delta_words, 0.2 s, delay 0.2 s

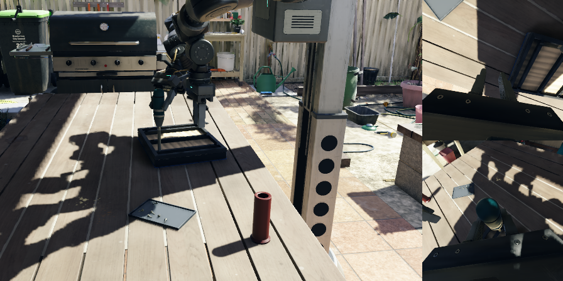R -164 346 1275, -33 62 -71, -91 -1 41, 36. L -30 362 1161, 0 100 0, -35 0 94, 28. Base. Camera 543, 1 34 94, 100 -2 0

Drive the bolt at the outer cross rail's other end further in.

R left 1 up 5 cw 1 close 36 L right 0 B500500500
